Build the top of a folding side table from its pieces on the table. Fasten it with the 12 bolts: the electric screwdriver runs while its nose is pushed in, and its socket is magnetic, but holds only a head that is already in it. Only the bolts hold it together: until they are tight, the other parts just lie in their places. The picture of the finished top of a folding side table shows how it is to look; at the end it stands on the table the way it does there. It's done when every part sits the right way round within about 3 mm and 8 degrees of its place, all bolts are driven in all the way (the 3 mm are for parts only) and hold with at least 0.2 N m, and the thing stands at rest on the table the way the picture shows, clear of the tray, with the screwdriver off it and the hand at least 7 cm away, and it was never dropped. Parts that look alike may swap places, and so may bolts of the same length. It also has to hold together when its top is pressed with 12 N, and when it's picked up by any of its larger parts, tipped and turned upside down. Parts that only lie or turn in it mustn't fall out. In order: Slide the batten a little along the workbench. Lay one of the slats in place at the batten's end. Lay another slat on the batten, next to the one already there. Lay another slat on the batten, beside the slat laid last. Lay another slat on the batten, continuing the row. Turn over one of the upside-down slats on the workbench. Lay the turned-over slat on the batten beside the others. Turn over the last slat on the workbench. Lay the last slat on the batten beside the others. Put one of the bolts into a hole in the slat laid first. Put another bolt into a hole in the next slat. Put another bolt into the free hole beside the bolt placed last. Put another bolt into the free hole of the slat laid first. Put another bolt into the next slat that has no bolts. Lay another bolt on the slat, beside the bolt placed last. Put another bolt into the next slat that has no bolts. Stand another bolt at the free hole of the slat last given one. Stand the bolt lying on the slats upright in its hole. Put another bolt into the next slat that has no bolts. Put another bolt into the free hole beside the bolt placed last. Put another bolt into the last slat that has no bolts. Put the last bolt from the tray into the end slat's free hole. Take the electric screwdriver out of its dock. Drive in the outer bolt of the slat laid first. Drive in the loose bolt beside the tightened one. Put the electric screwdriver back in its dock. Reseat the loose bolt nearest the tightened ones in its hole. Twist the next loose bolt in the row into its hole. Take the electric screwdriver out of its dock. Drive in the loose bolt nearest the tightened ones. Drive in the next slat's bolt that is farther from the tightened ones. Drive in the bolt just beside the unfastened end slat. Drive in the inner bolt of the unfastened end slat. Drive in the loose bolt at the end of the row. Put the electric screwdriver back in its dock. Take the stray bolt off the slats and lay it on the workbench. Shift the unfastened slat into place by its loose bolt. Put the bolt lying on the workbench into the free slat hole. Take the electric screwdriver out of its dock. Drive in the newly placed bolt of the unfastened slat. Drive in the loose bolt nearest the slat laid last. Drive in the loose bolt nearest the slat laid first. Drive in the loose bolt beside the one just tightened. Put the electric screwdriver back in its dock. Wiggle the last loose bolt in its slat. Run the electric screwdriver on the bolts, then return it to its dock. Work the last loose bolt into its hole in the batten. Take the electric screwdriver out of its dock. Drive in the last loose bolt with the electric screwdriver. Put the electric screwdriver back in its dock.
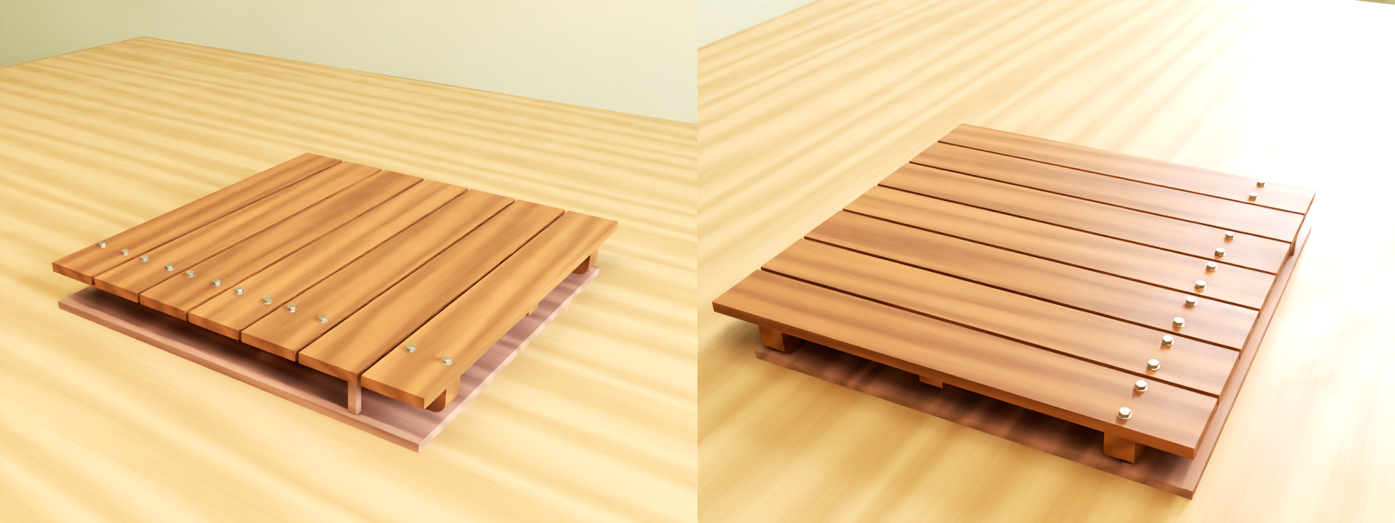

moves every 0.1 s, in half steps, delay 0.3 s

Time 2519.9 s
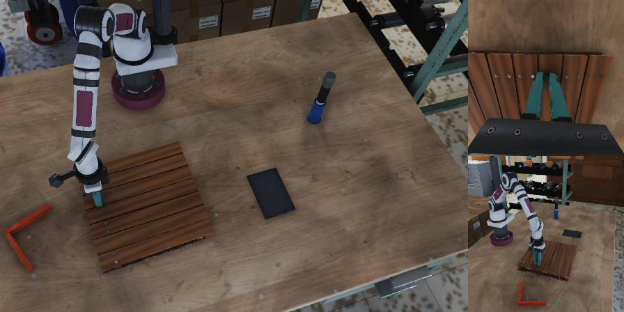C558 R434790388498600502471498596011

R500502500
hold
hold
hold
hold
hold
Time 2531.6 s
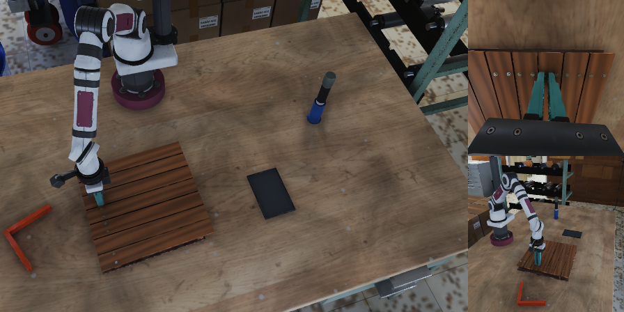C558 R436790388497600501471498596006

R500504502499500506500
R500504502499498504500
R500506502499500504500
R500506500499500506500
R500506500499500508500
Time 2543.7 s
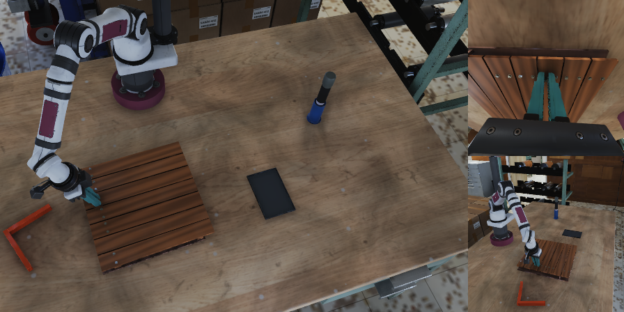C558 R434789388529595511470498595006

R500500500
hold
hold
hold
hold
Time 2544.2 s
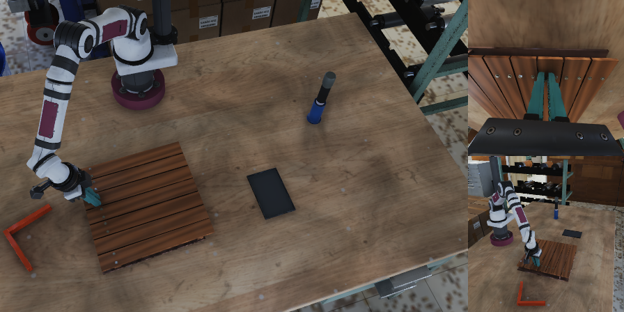C558 R434789388529595511470498596006

hold
R500500498500498500514
R500500498500498500505
R500500500500500498500
R500500500
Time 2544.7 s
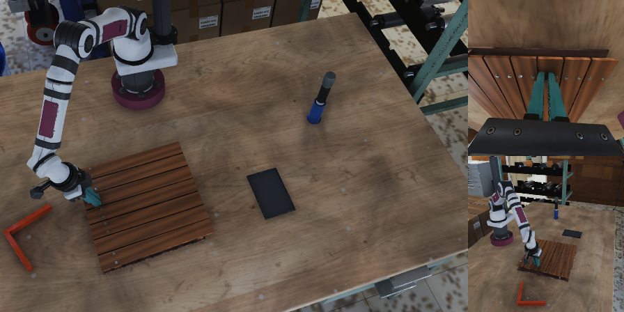C558 R434789388529595511470498595006

hold
hold
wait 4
R500498500501500504500
R500496500497500509500
R500498500495500515500
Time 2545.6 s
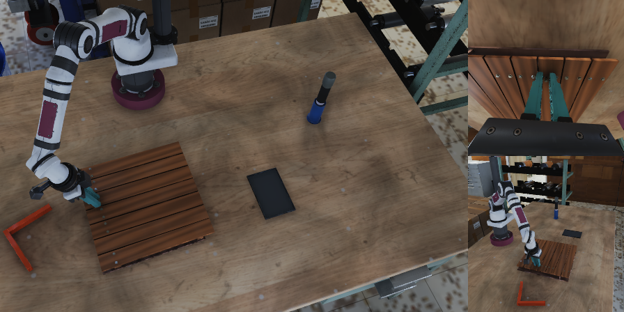C558 R434789388529595511470498595011

R500500500494500523500
R500502500493500528500
R500502500492500526500
R500500500493500519500
hold
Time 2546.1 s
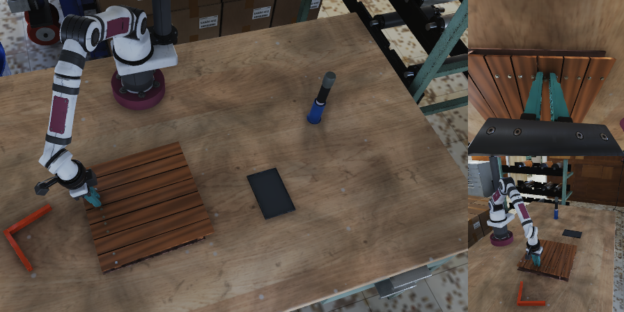C558 R434789388513599506470498595011

hold
hold
hold
hold
R500498500
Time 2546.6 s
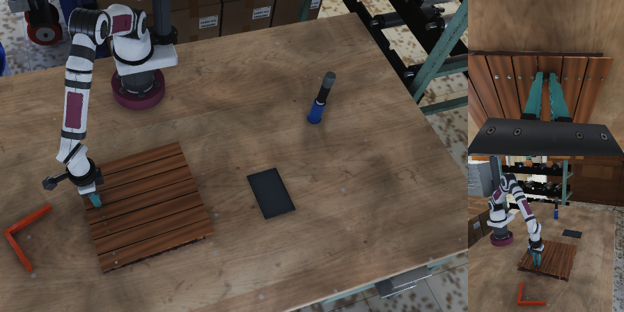C558 R434789388505600503470498596011

R500494500500500500505
R500488500
R500486500
R502486500500500502500
R502486500499500504500
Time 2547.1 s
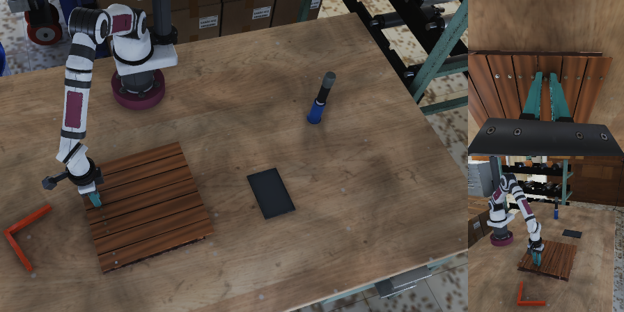C558 R434788388505600503471498596016

R504492501497500507500
R504496501497500507500
R504498499499500504503
hold
R500500500
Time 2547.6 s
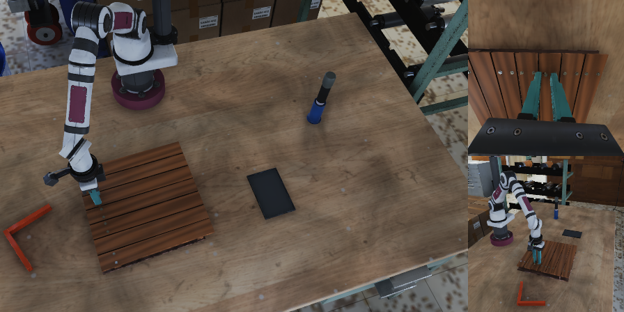C558 R435785388501600502471499596016

R498500500500500500495
R500500500
hold
hold
hold
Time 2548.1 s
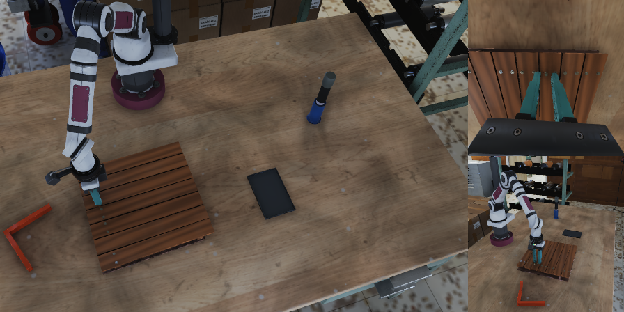C558 R435785388500600502471498596014

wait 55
R500500500500504500500
R500500500500514500500
R500500500500526500500
R500500500500540500500
R500500500500552500500
R500500500500558500500
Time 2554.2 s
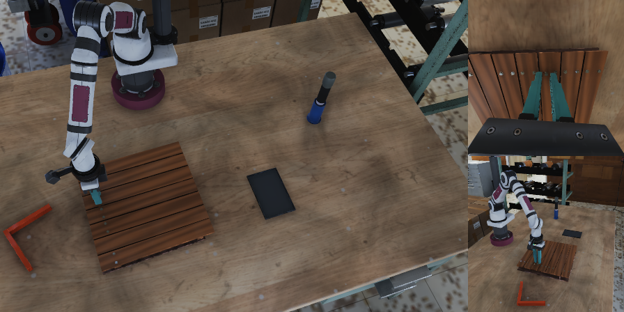C558 R435785388500600502481498598014

R498500500502560500500
R498500500502558500500
R500500500500558500500
R502500500500558500500
R500500500500558500500
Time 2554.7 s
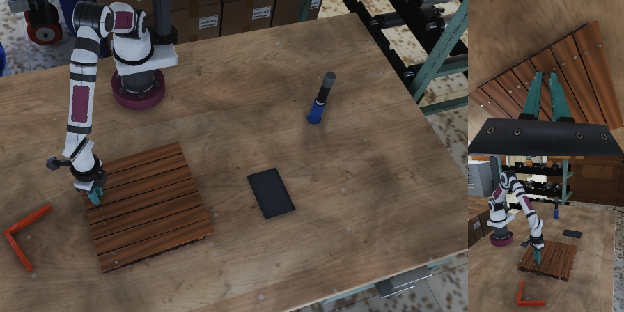C558 R435785388501600502533497594014

R500500500500558500500
R500500500500558500500
R500500502500558500500
R500500502500552500500
R500500500500538500500
